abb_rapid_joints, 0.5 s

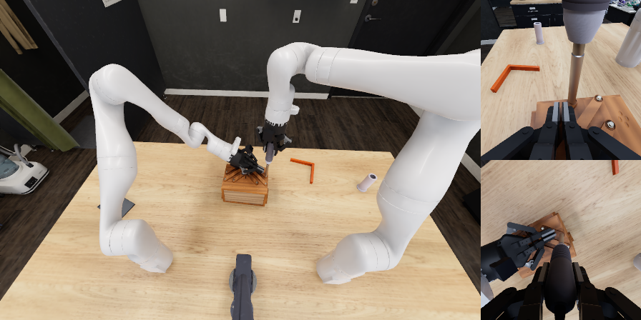R joints 7 18 -40 86 11 79 -78, 390 -82 1082, -1 1 -100, -50 -86 -1, 29. L joints -7 49 -34 112 -68 40 145, 414 -50 923, -15 -87 -47, -98 17 0, 3. Camera -84 4 1581, 64 4 -77, 6 -100 0
T_ROB_R: MoveAbsJ [7.5,18.4,-39.9,86.4,11.3,79.0,-78.1], vmax, fine, tool0;
T_ROB_R: g_MoveTo 29.2;
T_ROB_L: MoveAbsJ [-7.4,49.0,-33.9,111.8,-68.2,40.1,145.2], vmax, fine, tool0;
T_ROB_L: g_MoveTo 3.1;

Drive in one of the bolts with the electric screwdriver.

T_ROB_R: MoveAbsJ [7.6,18.7,-39.7,87.4,11.5,77.8,-78.3], vmax, fine, tool0;
T_ROB_R: g_MoveTo 19.4;
T_ROB_L: MoveAbsJ [-7.3,49.1,-33.9,111.8,-68.2,40.0,145.1], vmax, fine, tool0;
T_ROB_L: g_MoveTo 4.9;
